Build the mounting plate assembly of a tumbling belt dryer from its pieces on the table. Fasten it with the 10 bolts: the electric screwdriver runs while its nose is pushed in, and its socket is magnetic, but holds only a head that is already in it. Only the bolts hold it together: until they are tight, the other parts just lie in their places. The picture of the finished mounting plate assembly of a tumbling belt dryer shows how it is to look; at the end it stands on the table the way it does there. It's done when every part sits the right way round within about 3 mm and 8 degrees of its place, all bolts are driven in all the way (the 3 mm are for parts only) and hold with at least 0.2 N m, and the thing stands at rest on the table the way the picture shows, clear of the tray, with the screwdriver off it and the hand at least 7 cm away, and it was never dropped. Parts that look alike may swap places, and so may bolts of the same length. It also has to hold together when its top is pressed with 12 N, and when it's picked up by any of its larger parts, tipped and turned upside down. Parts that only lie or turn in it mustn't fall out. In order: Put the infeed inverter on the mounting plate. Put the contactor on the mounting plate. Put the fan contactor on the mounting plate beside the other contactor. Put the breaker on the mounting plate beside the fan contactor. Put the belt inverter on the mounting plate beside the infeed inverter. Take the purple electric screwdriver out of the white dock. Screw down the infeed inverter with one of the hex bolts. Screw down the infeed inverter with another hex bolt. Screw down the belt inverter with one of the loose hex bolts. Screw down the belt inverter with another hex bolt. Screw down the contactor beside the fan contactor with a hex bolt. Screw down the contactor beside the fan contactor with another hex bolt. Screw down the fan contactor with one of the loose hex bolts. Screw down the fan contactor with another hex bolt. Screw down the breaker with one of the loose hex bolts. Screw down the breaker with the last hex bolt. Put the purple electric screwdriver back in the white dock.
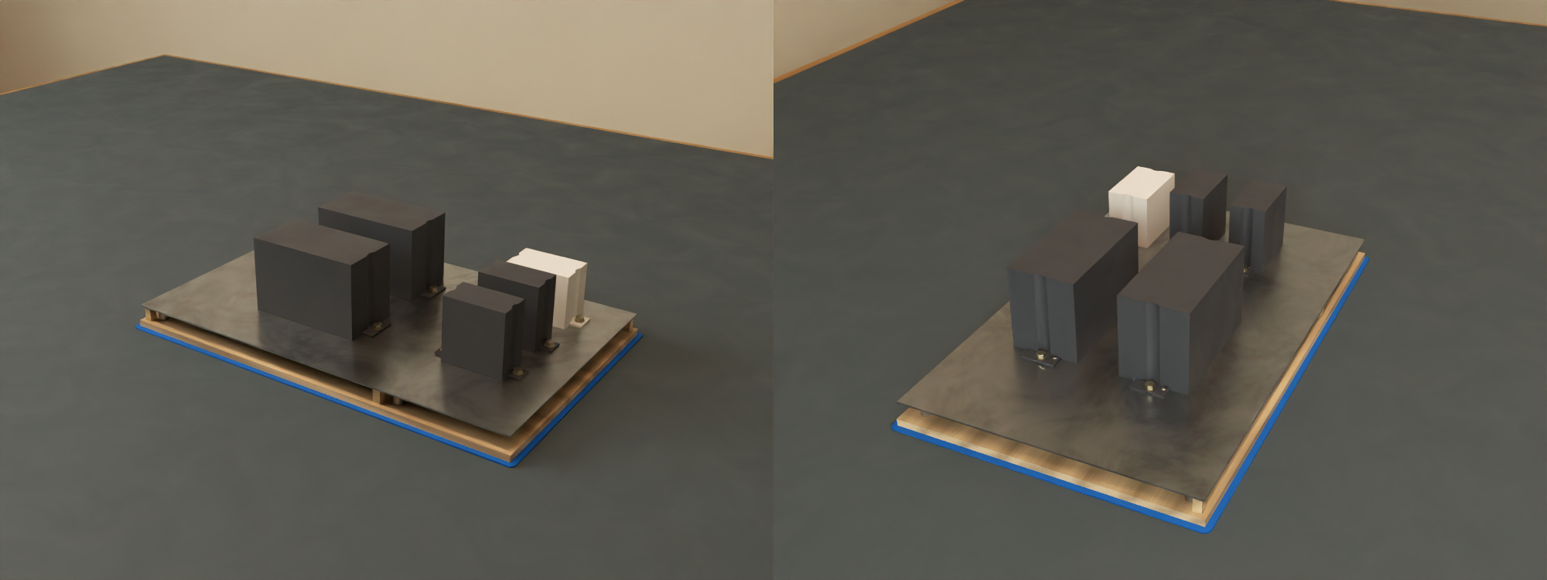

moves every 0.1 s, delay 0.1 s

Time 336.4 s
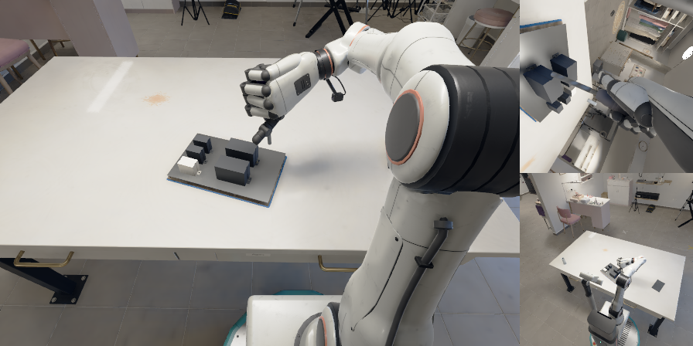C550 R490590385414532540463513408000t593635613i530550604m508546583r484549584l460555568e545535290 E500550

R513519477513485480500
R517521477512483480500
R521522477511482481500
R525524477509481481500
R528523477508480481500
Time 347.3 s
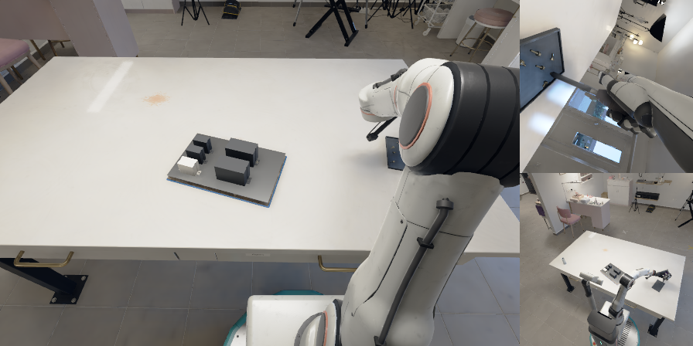C550 R644611395591527468534497594000t593635613i530550604m508546583r484549584l460555568e551538297 E500550

R508499508500498500500
R507499507
R507499506501498499500
R506499503
R505499501500499500500
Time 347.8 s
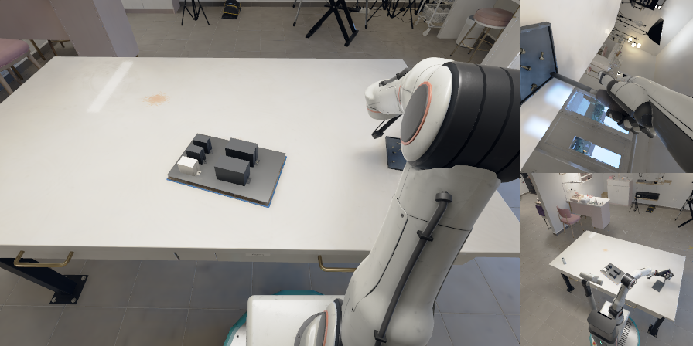C550 R648611399592526471531497595000t593635613i530550604m508546583r484549584l460555568e553539299 E500550

R504499500500499500500
R504498500
hold
hold
R499499499
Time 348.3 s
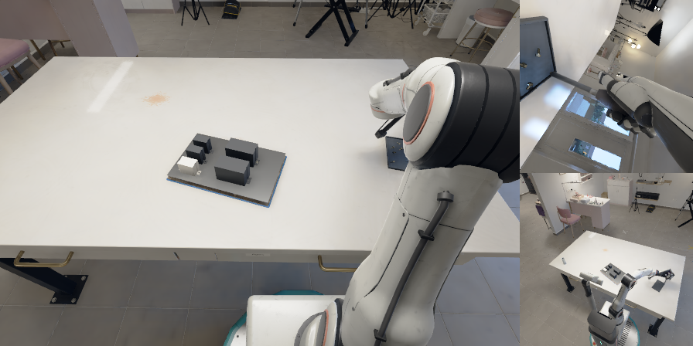C550 R649611400592527472530498595000t593635613i530549604m508546583r484549584l460555568e554539300 E500550

R498499500
hold
R499499499
hold
hold
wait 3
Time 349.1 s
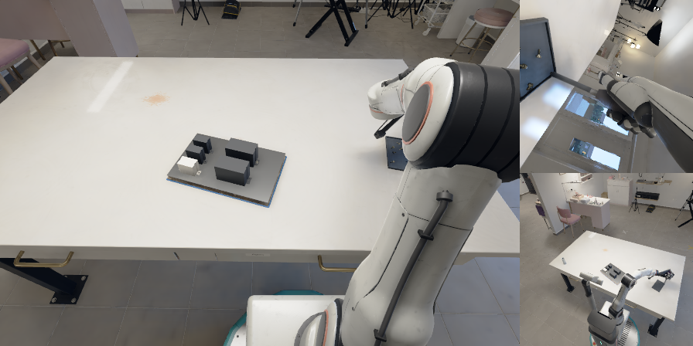C550 R649611400592526472530497595000t593635613i530549604m508546583r484549584l460555568e554540300 E500550

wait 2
R499499499
R499498500
R499496500
R499494499
R499492499
R500490498501501501500
R502487496501505503500
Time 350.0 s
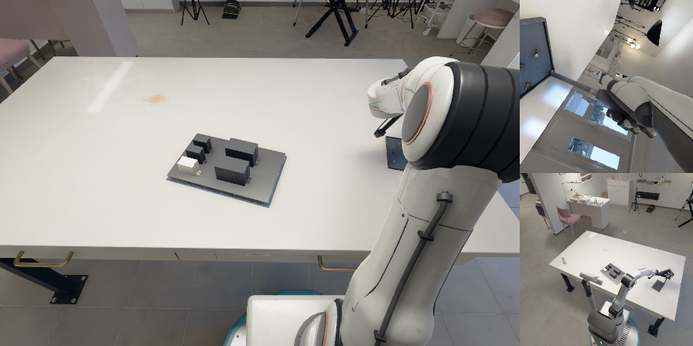C550 R649610400592526472530497595000t593635613i530549604m508546583r484549583l460555568e553539299 E500550

R505486492502510506500
R507492486504516511500
R507498480506521513500
R504502478507523513500
R500504476509524513500
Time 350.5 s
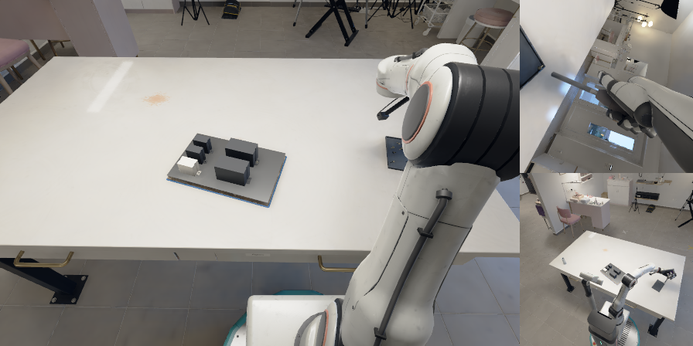C550 R651607393580539454551498586000t593635613i530549604m508546583r484549583l460555568e554540301 E500550

R497506475510524513500
R495508474511524512500
R492510474511524510500
R488511475511524509500
R484512476512525508500
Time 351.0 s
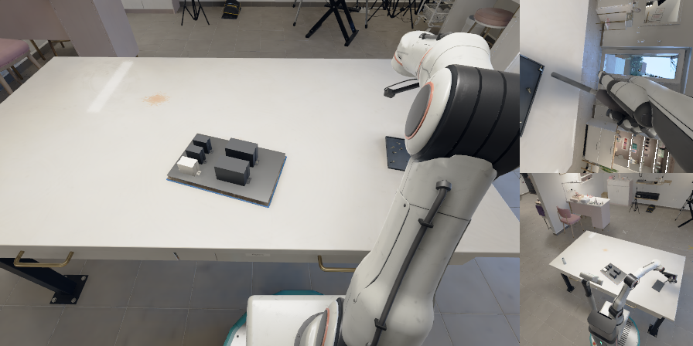C550 R647613379544563436583499556000t593635613i530549604m508546583r484549583l460555568e558543305 E500550

R481513478514525507500
R478514480514524506500
R476516482514524505500
R474518484514524503500
R472519487514524502500
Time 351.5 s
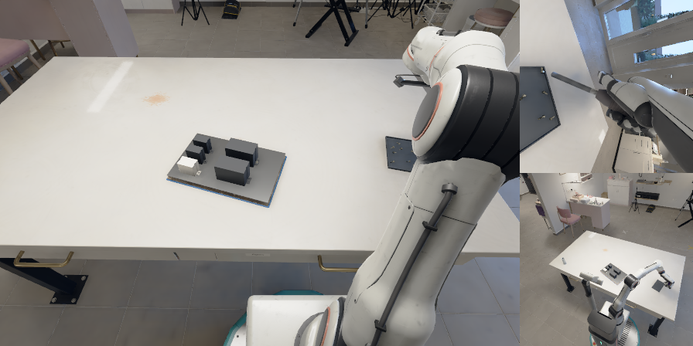C550 R635622368507582444599501515000t593635613i530549604m508546583r484549583l460555568e559542302 E500550

R470520491514524501500
R469522495515524499500
R469523498515524498500
R470523502514523497500
R470524506513523496500
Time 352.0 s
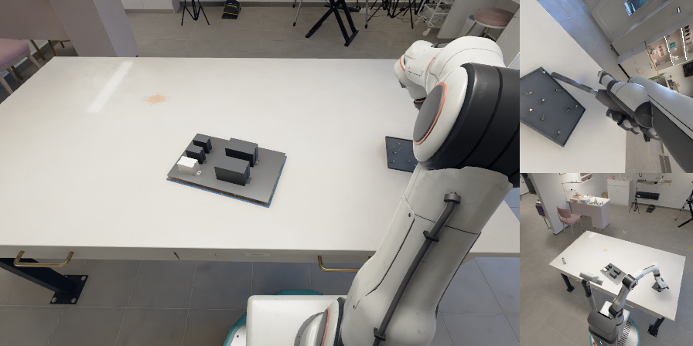C550 R618635366488595470596503471000t593635613i530549604m508546583r484549583l460555568e556539298 E500550

R474522507511520495500
R480518507509516496500
R489512506506510498500
R495508504
R500504502501501500500l500500499
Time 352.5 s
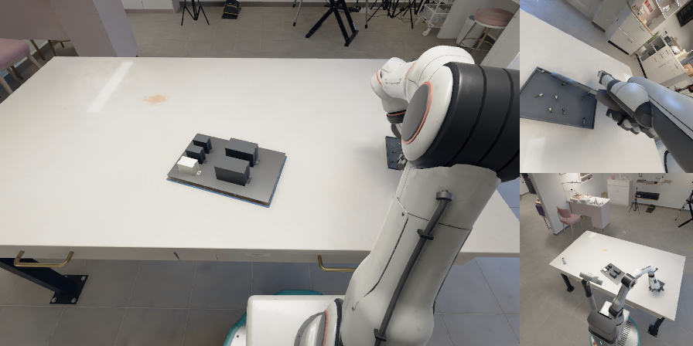C550 R606647371490599492581504442000t593635613i530549604m508546583r484549583l460555568e554540300 E500550

hold
hold
Rr500502496
Ri501500495
R500498499500500499500
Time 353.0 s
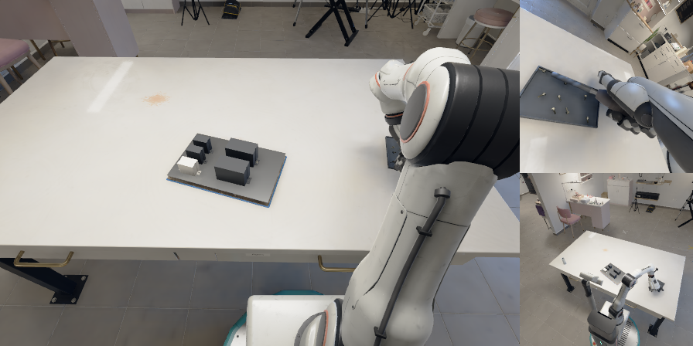C550 R606648372489599493581505441000t593635613i530549604m508546583r484548583l460555568e554540301 E500550

hold
Ri500500494
hold
hold
hold
Rl500501499
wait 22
R500499499
R502501499
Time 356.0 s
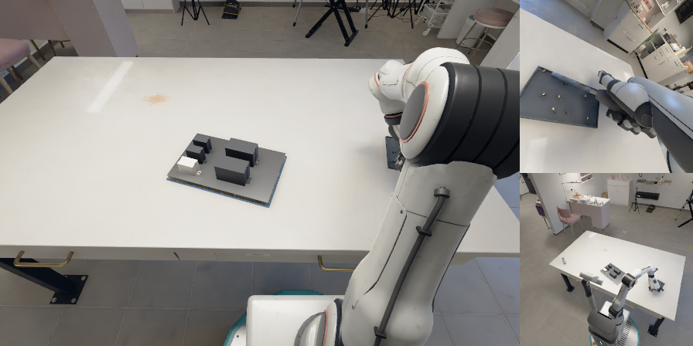C550 R606648372490599493581504441000t593635613i530549603m508546583r484548583l460556567e554540301 E500550

R503503500501499499500
R503503501
R503502501
R504502501
R503503501
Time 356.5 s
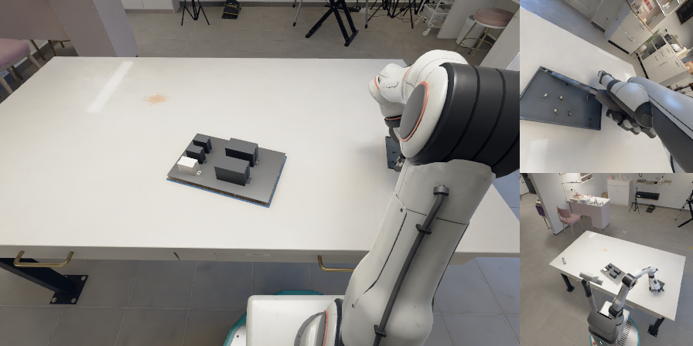C550 R607650372491599493581504442000t593635613i530549603m508546583r484548583l460556567e554541302 E500550

R502503501
R501502501
R501501501
R501500501
hold
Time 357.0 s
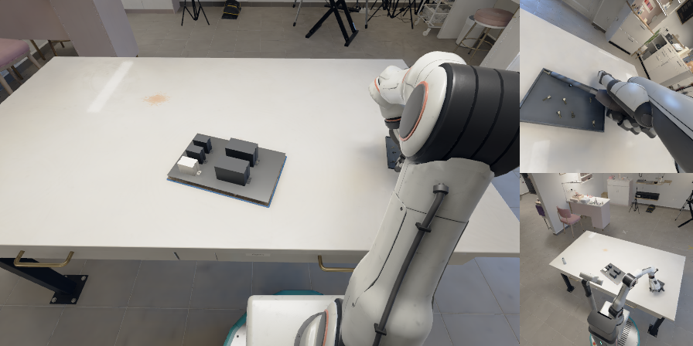C550 R609652374492600495582504442000t593635613i530548603m508546583r484548583l460556567e555541303 E500550

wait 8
R500500500
hold
R498500500
R495500500
R495500501
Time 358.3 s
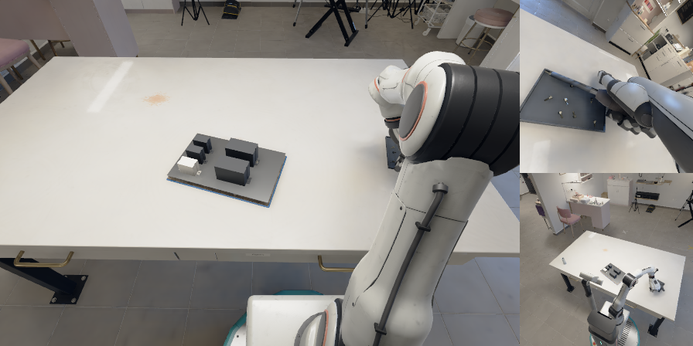C550 R608652374492600495582504442000t593635612i530548603m508546583r484548583l460556567e555542303 E500550

R498501501
R501501500
R502501500
hold
R502501500
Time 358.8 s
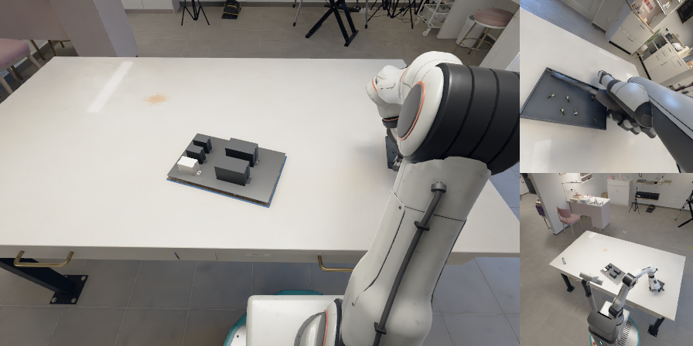C550 R608652375492600495582504442000t593635612i530548603m508546583r484548582l460556567e555542304 E500550

R502501499
R503501499
R504501500
R504501501
R503501501
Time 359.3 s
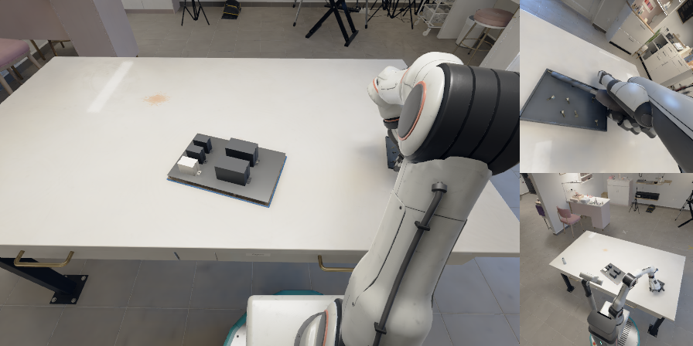C550 R609652375493600496582504442000t593635612i530548603m508546583r484548582l460556567e555542304 E500550

R503501500
hold
Ri500500494
hold
hold
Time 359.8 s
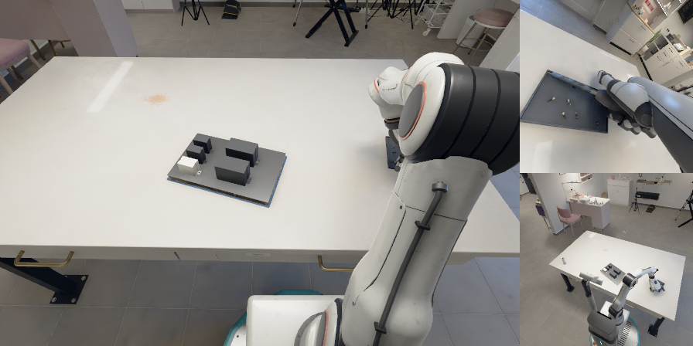C550 R610653375493600496582504443000t593635612i530548602m508546583r484548582l460556567e555542304 E500550

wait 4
R501499500
R500496500
R498492498
R496488497
R493488497
R488492498
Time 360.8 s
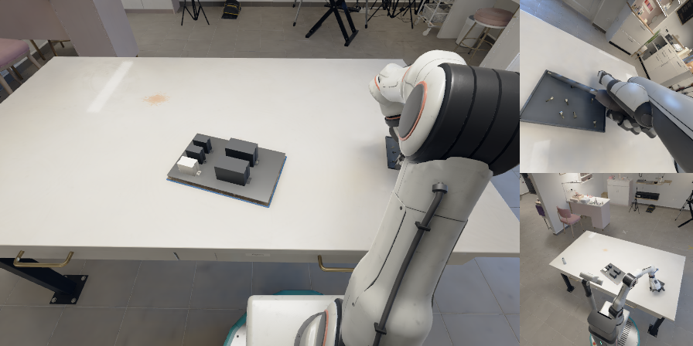C550 R608649374491599494582504442000t593635613i530548602m508546583r484548582l460556567e554541303 E500550

R488496499
R490497499
R495498499
R498498499
hold
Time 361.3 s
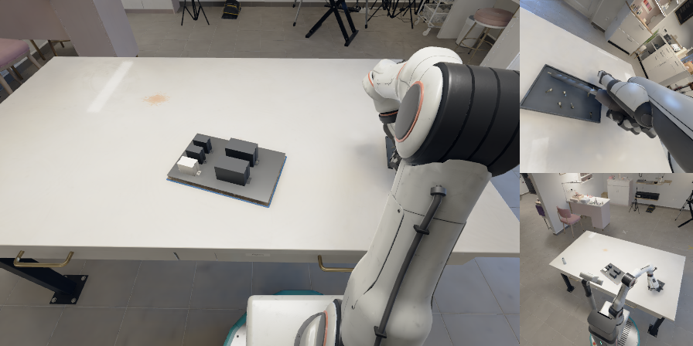C550 R603648374491599494582504442000t593635613i530548602m508546583r484548582l460556567e553541302 E500550

hold
hold
hold
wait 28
R500496499
R499492499
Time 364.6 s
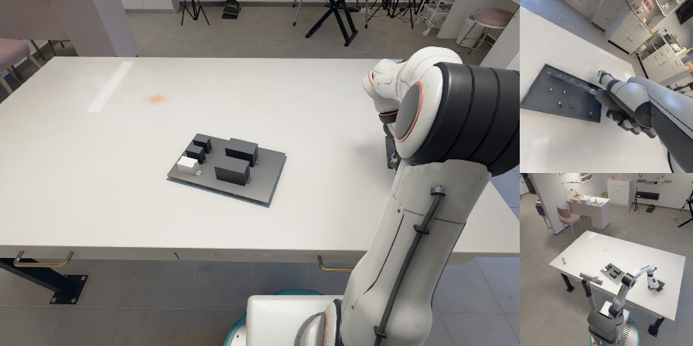C550 R603648374491599493581504442000t593635613i530548602m508546583r484548582l460556567e553541302 E500550

R497486498499499500500
R493479496498497499500
R485473492495492497500
R476468488491488495500
R470466487489485494500
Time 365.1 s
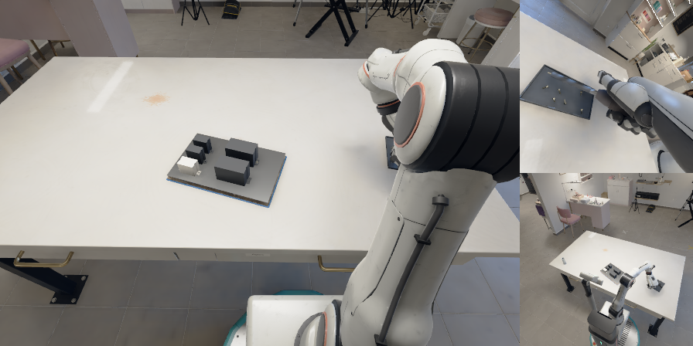C550 R599638371494599487586499449000t593635613i530548602m508546583r484548582l460556567e550539298 E500550

R469465487488483494500
R469466487487483494500
R468465489486483493500
R468467492486483493500
R467467494486483494500
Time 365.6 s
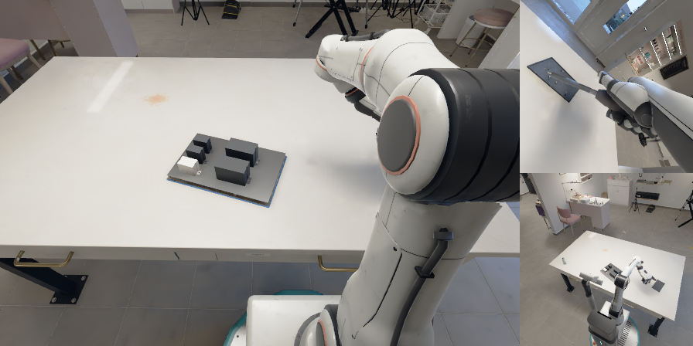C550 R583620364514593467596479481000t593635613i530548602m508546583r484548582l460556567e542534289 E500550

R467469496486483494500
R466470498486482494500
R464471501486482494500
R463472502486483494500
R462475504486483494500
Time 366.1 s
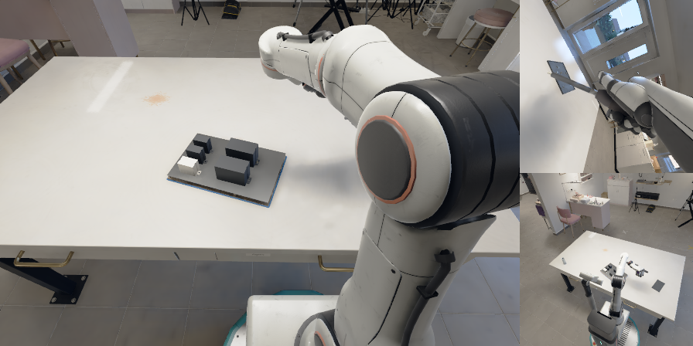C550 R566603363538580454592467520000t593635613i530548602m508546583r484548582l460556567e536533285 E500550

R461478506486482494500
R460480508486482494500
R459481509486482494500
R457484511486482494500
R455487513487482494500
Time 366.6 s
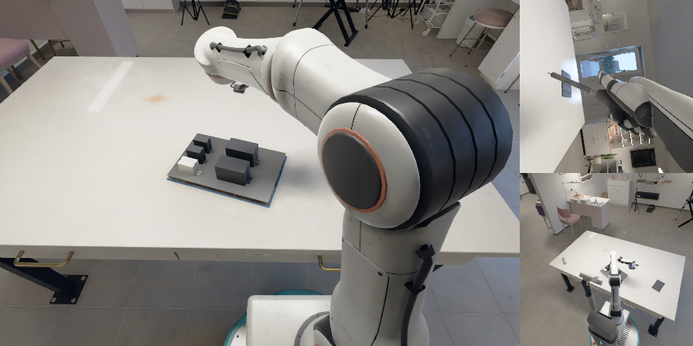C550 R546590367564561453575466558000t593635613i530548602m508546583r484548582l460556567e530534286 E500550

R454490514487482494500
R452492515487482494500r499502497
R451495516487482494500
R450498517487482495500
R448501518487482495500
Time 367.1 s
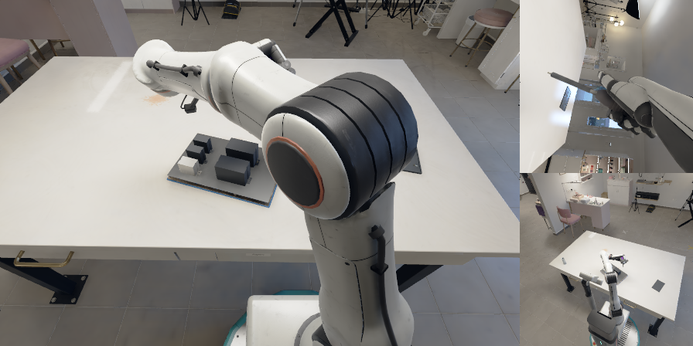C550 R521585376585540465546477586000t593635613i530548602m508546583r483548582l460556567e519538290 E500550

R449503518488483495500
R450506516489483495500
R454511514490484496500
R468518509493488498500
R483524505496492499500
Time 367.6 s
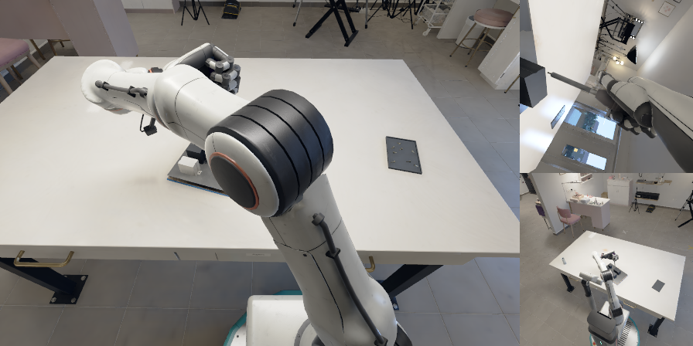C550 R495589386596524484517494598000t593635613i530548602m508546583r483548582l460556567e505545295 E500550

R496524502498495501500
R502522499
R505517498
R505514498
R504509499
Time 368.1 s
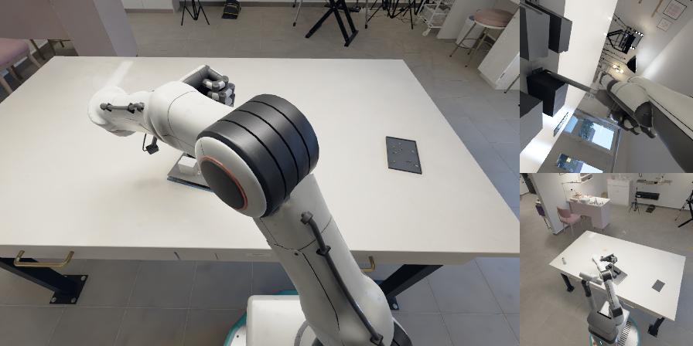C550 R494601387597522489512497599000t593635613i530548602m508546583r483548582l460556567e502547296 E500550

R502505499
R501501499
hold
hold
R501499499
R501499499500500502500
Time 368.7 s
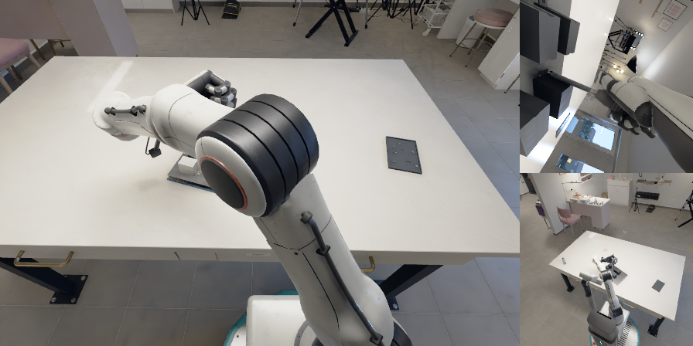C550 R494603386597523489512497599000t593635613i530548602m508546583r483548582l460556567e502547296 E500550

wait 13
Rr500502497
hold
hold
hold
hold
hold
R502499499
R503500498
R504501498
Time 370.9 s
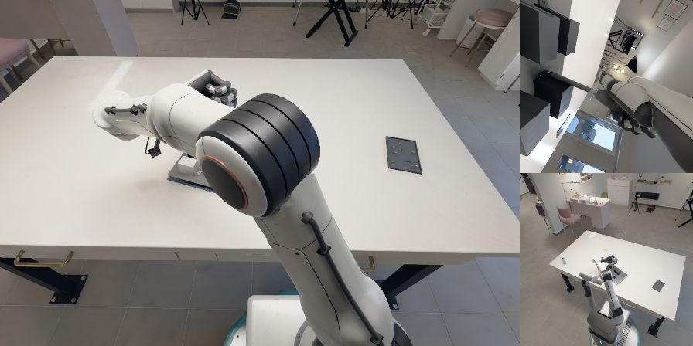C550 R494603386597524489512498599000t593635613i530548602m508546583r483548582l460556567e503547296 E500550

R504501498
R503501498
R501500499
R500500499
R500500499
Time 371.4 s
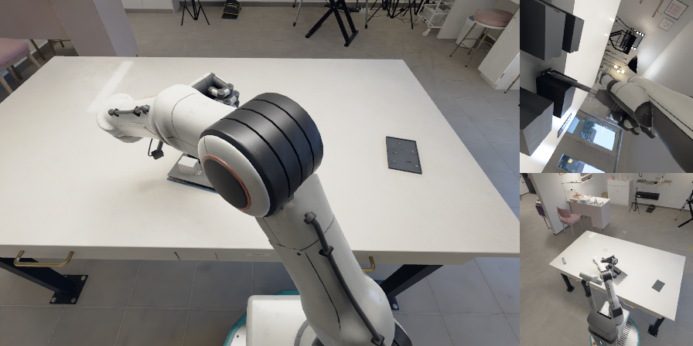C550 R496605386597524489512498599000t593635613i530548602m508546583r483548582l460556567e503547296 E500550

R501500499
R501500499
R501500499
R500500499
R501498499
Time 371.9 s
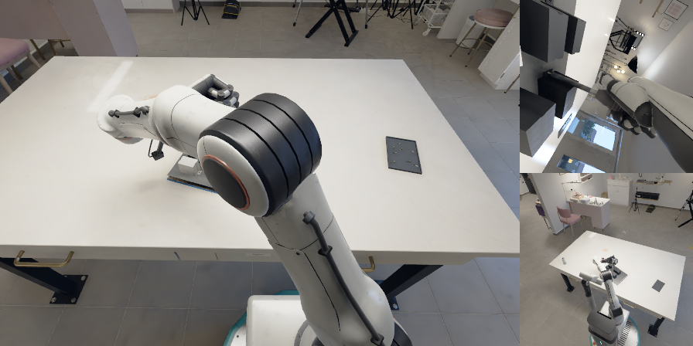C550 R495605386597524489512498599000t593635613i530548601m508546583r483548582l460556567e503547296 E500550

R501498499l499501499
hold
hold
Rr500502497
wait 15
R502499500
R503499500
R503499500
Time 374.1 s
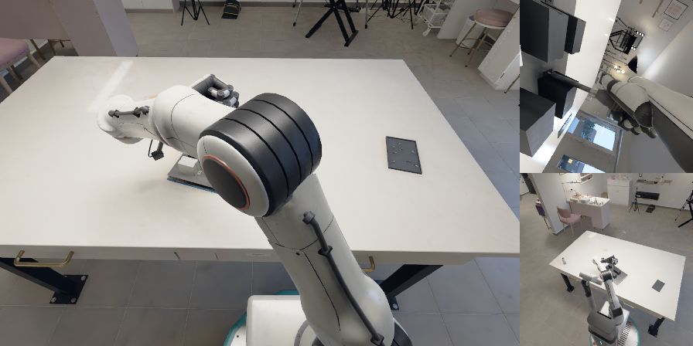C550 R496606386597524489512498599000t593635613i530548601m508546582r483548582l459556567e503547296 E500550

hold
R500500500
hold
R499499500
R499499499
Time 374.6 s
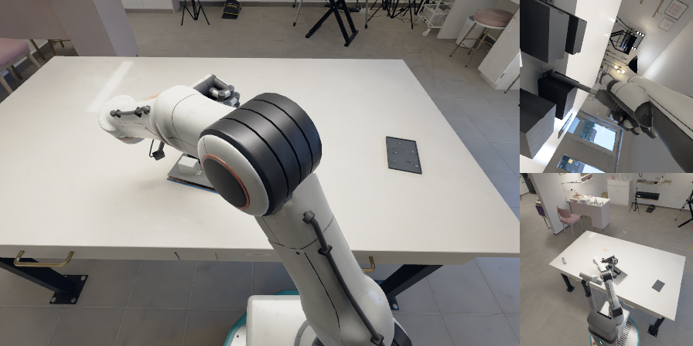C550 R496606386596524489512498599000t593635613i530548601m508546582r483548582l459556567e503547297 E500550

R499499498
R500499497i501500494r500502497
R501499497
R502500497l500501499
hold
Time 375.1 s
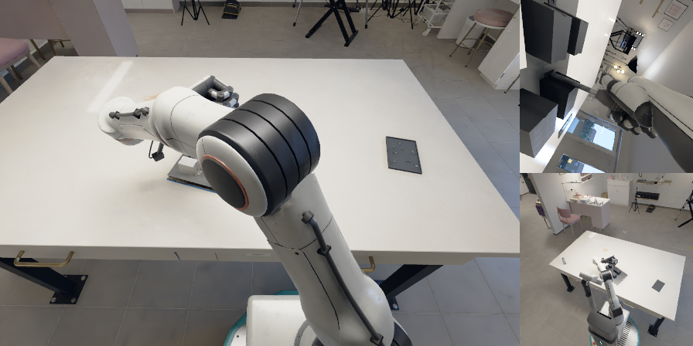C550 R495606386597523489512498599000t593635613i530547601m508546582r484548581l459556566e503547296 E500550

R502499499
R503499500r500502497
R502499501
hold
R500500500
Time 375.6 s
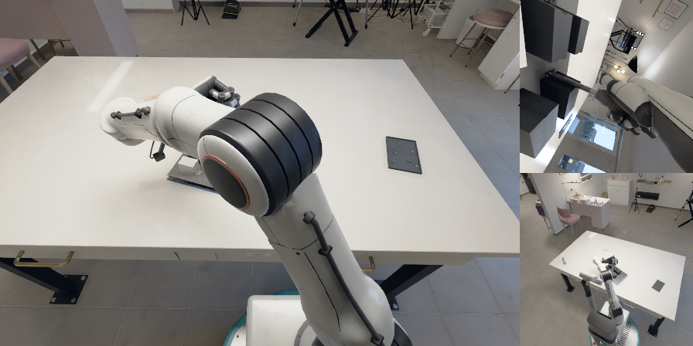C550 R496607386596524489512498599000t593635613i531547601m508546582r484548581l459557566e503547296 E500550

hold
hold
Rr500502497
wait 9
Rl500501499
hold
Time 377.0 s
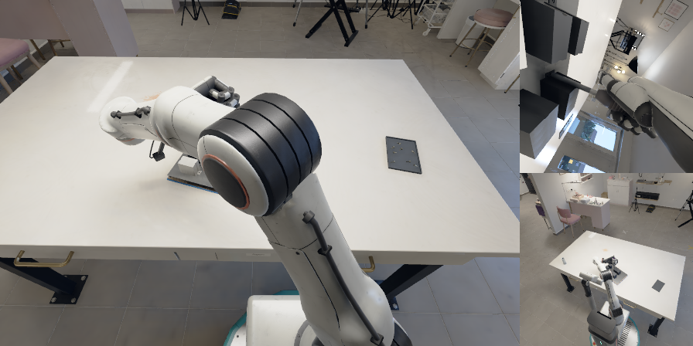C550 R496607386596524489512498599000t593635613i531547601m508546582r484548581l459558566e503547297 E500550

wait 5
R501500499
hold
R502501499
hold
R502501499
hold
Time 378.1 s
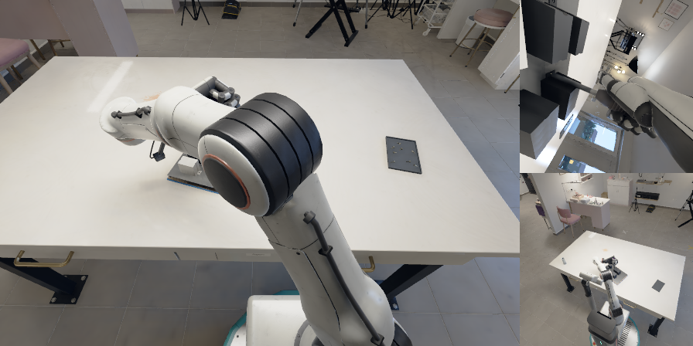C550 R496607386596525489512498599000t593635613i531547601m508546582r484548581l459558566e503547296 E500550

R502501499
hold
hold
R502501499
hold
hold
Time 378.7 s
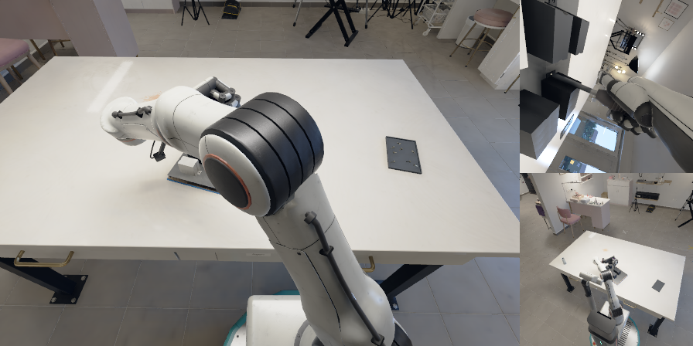C550 R496608386596525489512498599000t593635613i531547600m508546582r484548581l459558566e503547296 E500550

hold
hold
hold
R501501499
hold
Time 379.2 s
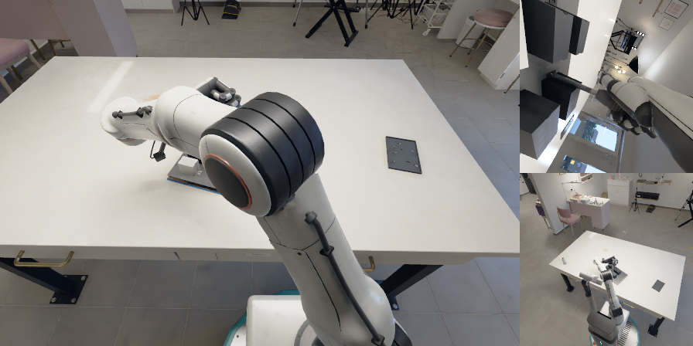C550 R496608386596526489512498599000t593635613i531547600m508546582r484548581l459558566e503546296 E500550

hold
hold
R502501500
hold
hold
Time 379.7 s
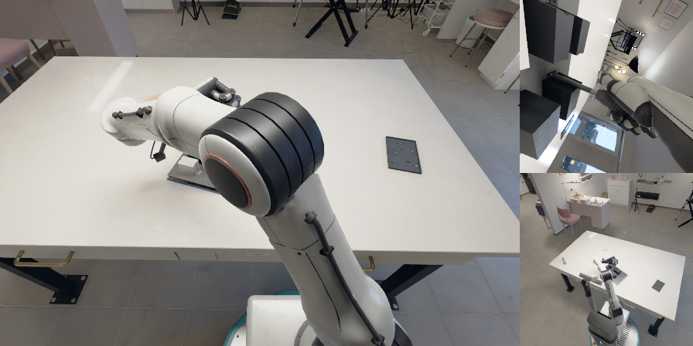C550 R496608386596526489512498599000t593635613i531547600m508546582r484548581l459558566e503547296 E500550

R501501499
hold
hold
Rr500502497
hold
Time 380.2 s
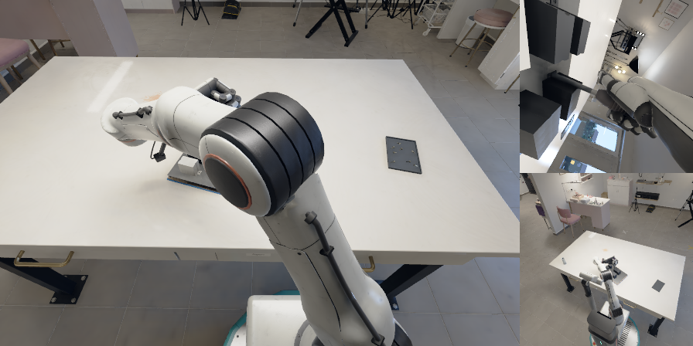C550 R496608386596526489512498599000t593635613i531547600m508546582r484548581l459558566e503547296 E500550

hold
hold
R501501500
hold
hold
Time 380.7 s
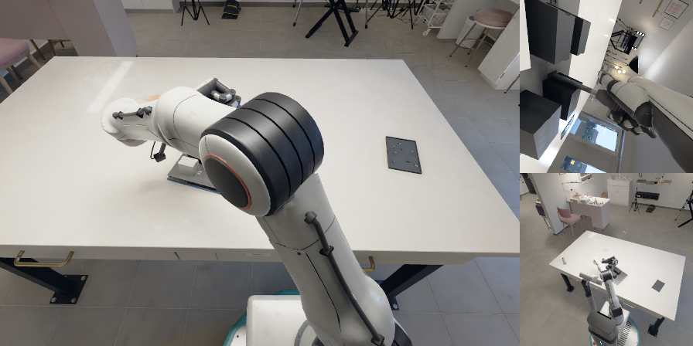C550 R496608386596526489512498599000t593635613i531547600m508546582r484548581l459558566e503547296 E500550

R501501499
hold
hold
hold
hold
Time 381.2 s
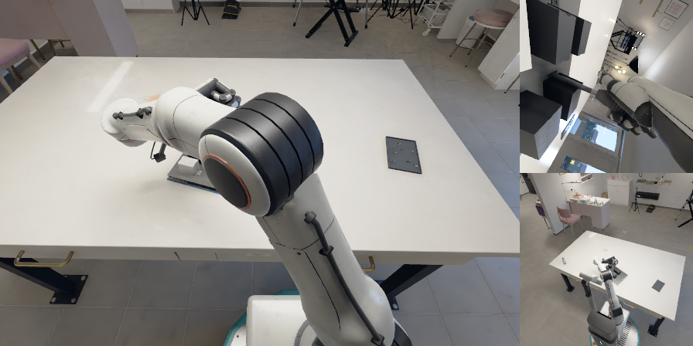C550 R496608386596526489512498599000t593635613i531547600m508546582r484548581l459558566e503547296 E500550

R502501500
hold
R501501499
R501501499
hold
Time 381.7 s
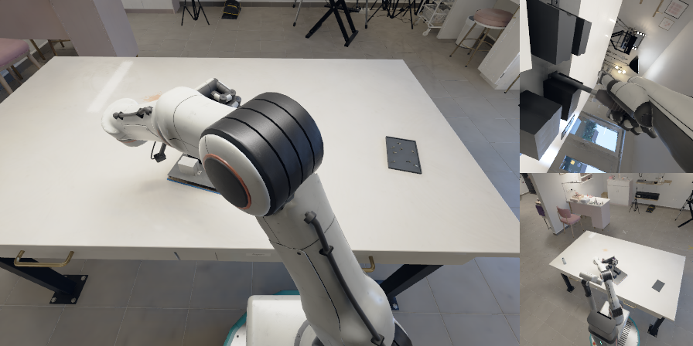C550 R496609386596526489512498599000t593635613i531547600m508546582r484548581l459558566e503547296 E500550

hold
hold
hold
hold
hold
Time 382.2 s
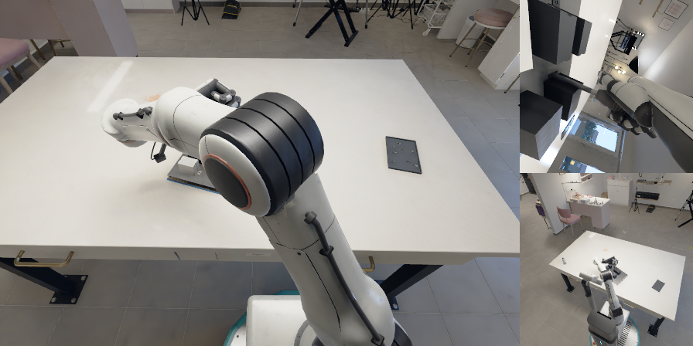C550 R496609386596526489512498599000t593635613i531547600m508546582r484548581l459558565e503547296 E500550

hold
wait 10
R500499500
R499497500
R499495500
R499493500
